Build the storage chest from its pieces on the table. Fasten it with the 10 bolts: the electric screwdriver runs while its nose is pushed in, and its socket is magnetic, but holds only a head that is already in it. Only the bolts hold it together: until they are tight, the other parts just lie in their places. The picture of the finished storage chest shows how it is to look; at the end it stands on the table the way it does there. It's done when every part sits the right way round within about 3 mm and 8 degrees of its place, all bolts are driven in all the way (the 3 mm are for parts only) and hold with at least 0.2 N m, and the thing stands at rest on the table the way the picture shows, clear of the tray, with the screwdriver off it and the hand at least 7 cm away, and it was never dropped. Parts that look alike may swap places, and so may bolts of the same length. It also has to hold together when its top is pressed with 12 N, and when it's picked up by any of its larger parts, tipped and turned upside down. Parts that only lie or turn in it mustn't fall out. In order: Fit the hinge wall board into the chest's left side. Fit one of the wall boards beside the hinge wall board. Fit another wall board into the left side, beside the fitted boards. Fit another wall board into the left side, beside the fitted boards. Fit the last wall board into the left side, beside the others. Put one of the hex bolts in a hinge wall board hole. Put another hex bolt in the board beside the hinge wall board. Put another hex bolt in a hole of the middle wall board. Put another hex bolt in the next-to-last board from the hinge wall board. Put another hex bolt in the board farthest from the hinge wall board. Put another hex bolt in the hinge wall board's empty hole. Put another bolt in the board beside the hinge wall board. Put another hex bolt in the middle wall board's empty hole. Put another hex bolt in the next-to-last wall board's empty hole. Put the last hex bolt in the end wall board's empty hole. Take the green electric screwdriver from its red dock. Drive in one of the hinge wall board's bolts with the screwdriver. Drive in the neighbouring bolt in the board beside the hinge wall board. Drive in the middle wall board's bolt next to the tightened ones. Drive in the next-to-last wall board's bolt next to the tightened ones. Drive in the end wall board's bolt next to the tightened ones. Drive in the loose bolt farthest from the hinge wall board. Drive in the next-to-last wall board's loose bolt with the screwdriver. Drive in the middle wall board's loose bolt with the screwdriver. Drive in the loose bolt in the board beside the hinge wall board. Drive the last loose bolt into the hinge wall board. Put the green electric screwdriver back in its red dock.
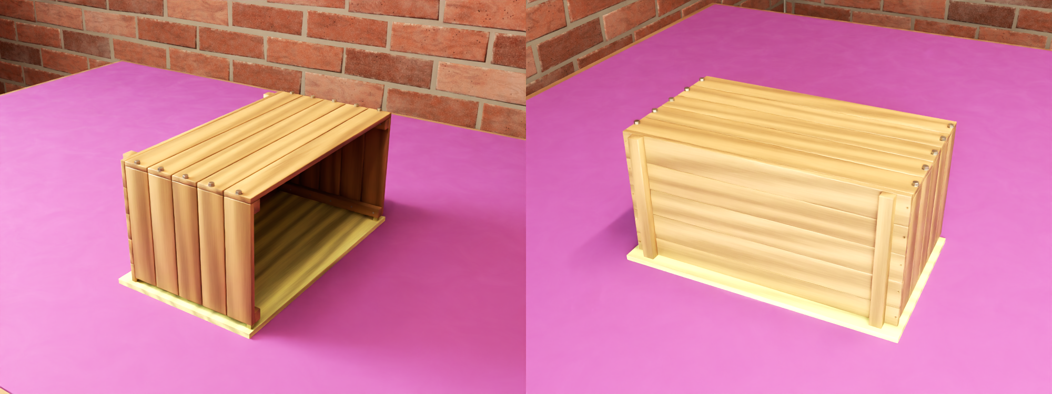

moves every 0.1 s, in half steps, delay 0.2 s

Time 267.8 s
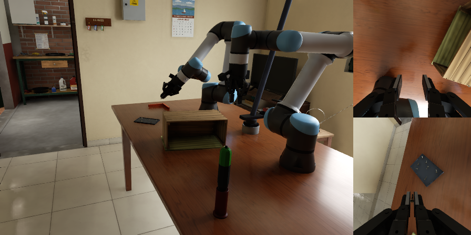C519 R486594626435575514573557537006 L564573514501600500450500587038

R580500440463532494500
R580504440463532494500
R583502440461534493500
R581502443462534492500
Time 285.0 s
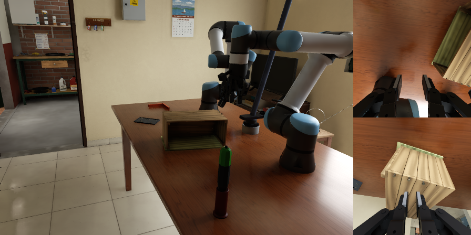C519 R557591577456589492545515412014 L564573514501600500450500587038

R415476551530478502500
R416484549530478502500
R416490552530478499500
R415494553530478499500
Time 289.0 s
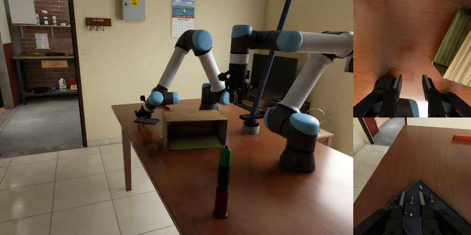C519 R443636649459560569586499551022 L564573514501600500450500587038

hold
hold
hold
hold
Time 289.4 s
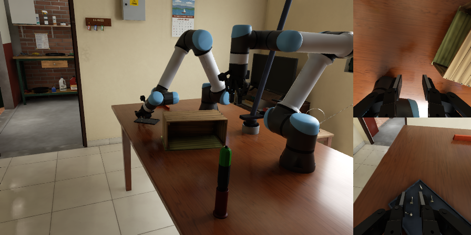C519 R443636649459560569586499551022 L564573514501600500450500587038

hold
hold
hold
hold
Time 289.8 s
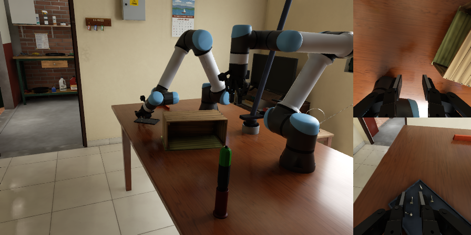C519 R443636649459560569586499551022 L564573514501600500450500587038

hold
hold
hold
hold
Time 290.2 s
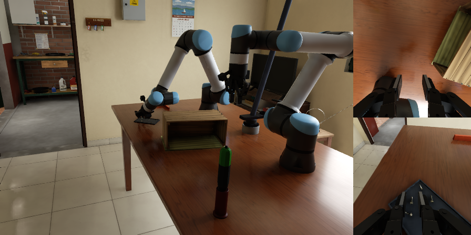C519 R443636649459560569586499551022 L564573514501600500450500587038

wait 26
R500502500500502500493
R500506500500506500500
R498510499500510500500
R498512499500508500500
R500510500500506500500
R500506500
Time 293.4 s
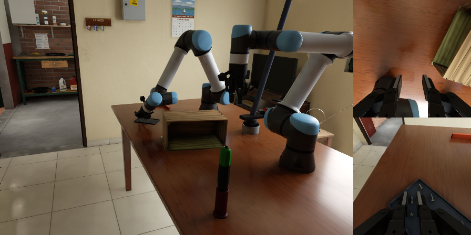C519 R443638649463560571588500547015 L564573514501600500450500587038

R498504499500500500500
R500504500
hold
R500502500
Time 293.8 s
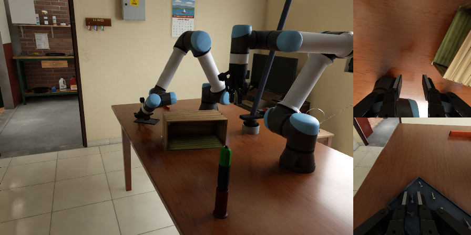C519 R443639649464560571589499546015 L564573514501600500450500587038

R500504500
R500504500
hold
R500502500
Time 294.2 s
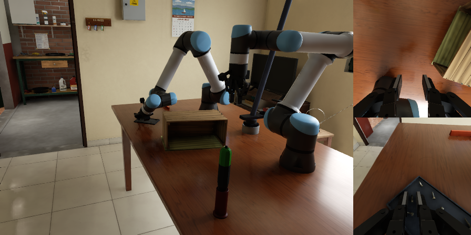C519 R443640649464560571589499546015 L564573514501600500450500587038

R500504500
hold
R500504500
hold
R500504500500500500493
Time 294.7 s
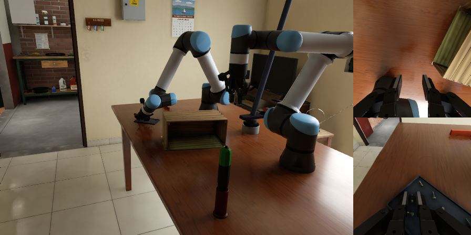C519 R443640649464560571589500546015 L564573514501600500450500587038

R500502500500500500493
R500502500498500499493
R501500498
hold
R500504500
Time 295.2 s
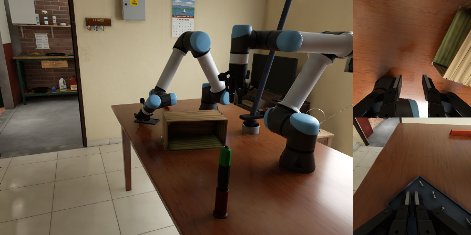C519 R443640649464560571589500546007 L564573514501600500450500587038

hold
hold
hold
R500502503
hold
hold
hold
R500504500
hold
R500502500
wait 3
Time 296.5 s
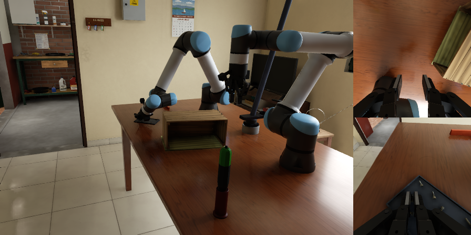C519 R443640649464560571589500546007 L564573514501600500450500587038

hold
hold
hold
hold
R500504500
hold
R500502500
hold
hold
hold
hold
hold
hold
hold
hold
R500504500
hold
R500502500
hold
hold
hold
hold
hold
hold
hold
hold
R500504500
hold
R500502500
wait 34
R500500500
R500492500
R501480498
R507466495493504499500
R512450489484508500500
R518434482476510500500
R528426474466514500500
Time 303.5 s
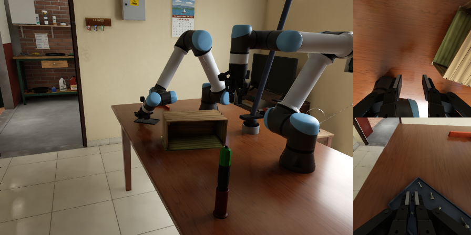C519 R444633648466564569590502543007 L564573514501600500450500587038

R536418470457520500500
R543414468453522499500
R548414465452524498500
R550418464454526495500
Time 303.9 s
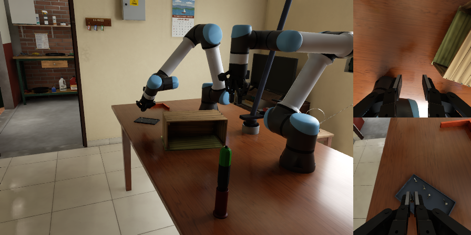C519 R450618643471579554594513531007 L564573514501600500450500587038

R551416462457528492500
R551416462461530490500
R552420463464530490500
R554430462468530491500
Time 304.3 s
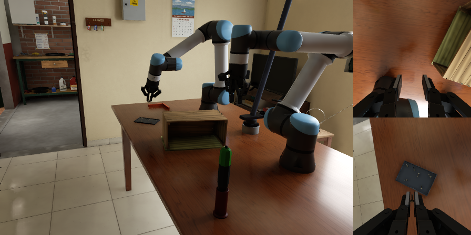C519 R461600635482594530598517508007 L564573514501600500450500587038

R559450461474530493500
R569468456481530497500
R578484449487530500500
R581492446490530499500
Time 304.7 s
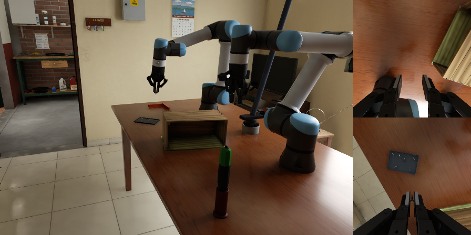C519 R474587626490599513598512482007 L564573514501600500450500587038

R582496444493532499500
R585498444494532500500
R588500441493530502500
R589500442493530502500
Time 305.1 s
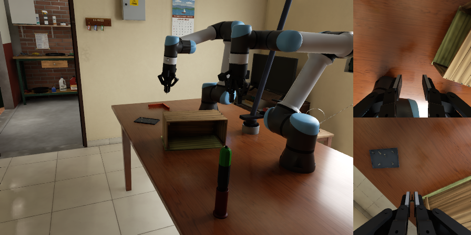C519 R494585613491599508589512457007 L564573514501600500450500587038

R588500444493532502500
R584500445493532502500
R581500443493530505500
R582500441492530509500
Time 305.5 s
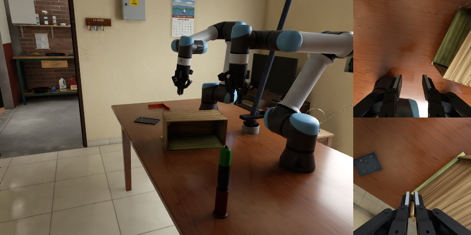C519 R513585601490599506576512436007 L564573514501600500450500587038

R582500441494530513500
R583502440493530515500
R582508438490530518500
R582512438489528519500
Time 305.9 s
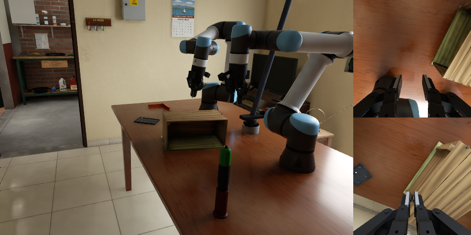C519 R531585588482598505558515420007 L564573514501600500450500587038

R579514441486528517500
R582516441482528518500
R581520443479526519500
R574526445477524517500
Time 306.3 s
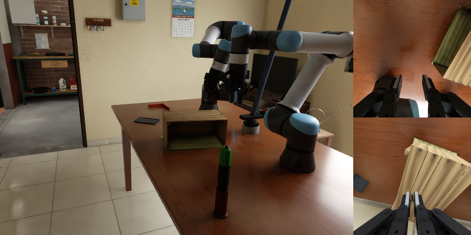C519 R547587576470595502539514409007 L564573514501600500450500587038

R563530451480522514500
R549534461485516511500
R535534472488510508500
R521528484490506505500
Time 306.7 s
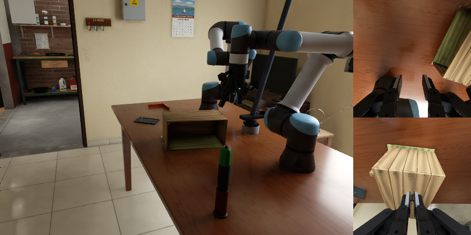C519 R563594564457590495520504402007 L564573514501600500450500587038

R508520494
R501514498
hold
hold
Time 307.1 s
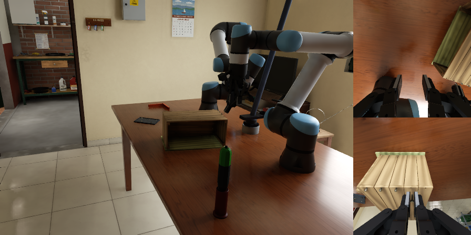C519 R566598562454589492517500402007 L564573514501600500450500587038

hold
hold
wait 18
R500504503
R500508503
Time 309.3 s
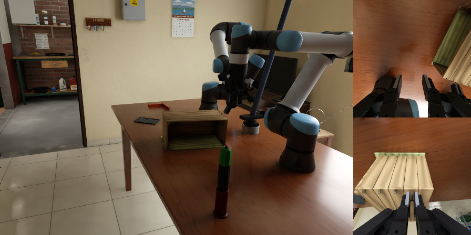C519 R566599562454589492518500402007 L564573514501600500450500587038

R500512503
R500512503
R500508503
R499506502
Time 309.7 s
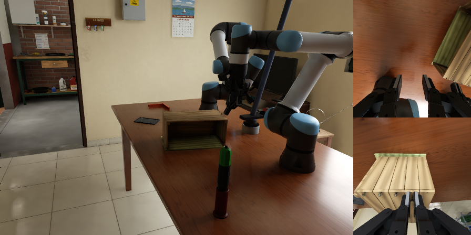C519 R566601562454589492518500402007 L564573514501600500450500587038

hold
R500504500
R500504500
hold
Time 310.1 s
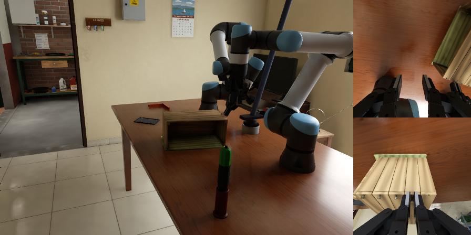C519 R566602563454589492518500402007 L564573514501600500450500587038

R500502500
R500504500
R500504500
R500502500
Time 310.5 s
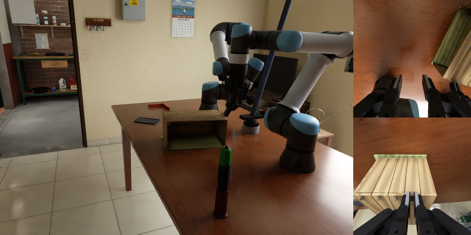C519 R566603563454589492518500402007 L564573514501600500450500587038

R500502500
hold
hold
hold
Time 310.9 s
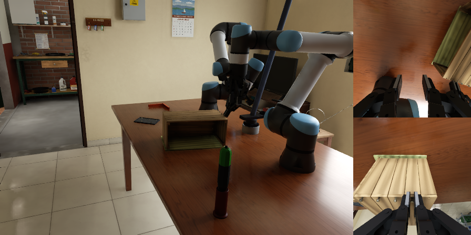C519 R566603563454589492518500402007 L564573514501600500450500587038

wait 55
R500500500500500500507
hold
hold
hold
hold
